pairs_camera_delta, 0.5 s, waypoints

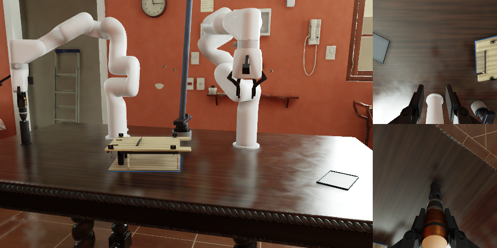R -769 -104 1437, -2 98 18, -31 -17 93, 34. L 214 -116 1102, -1 98 20, -97 -5 22, 40. Camera 386, 1 -98 -19

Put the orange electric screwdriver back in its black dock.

R: position x=+2 y=+6 z=+1 rotation rx=+0.0 ry=-0.1 rz=+0.1 grip=-10 | L: position x=+0 y=+0 z=+0
